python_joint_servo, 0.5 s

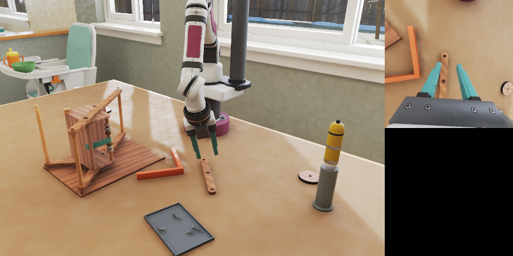R joints -35 39 112 -6 60 -38, 215 192 810, -37 -10 -92, -72 65 22, 40. Camera 865 758 1261, -66 -64 -40, -69 72 0
arm.servo_j([-0.616, 0.681, 1.953, -0.109, 1.040, -0.665])
arm.gripper.move(0.040)

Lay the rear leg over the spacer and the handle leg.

arm.servo_j([-0.746, 0.713, 1.971, -0.324, 0.984, -0.332])
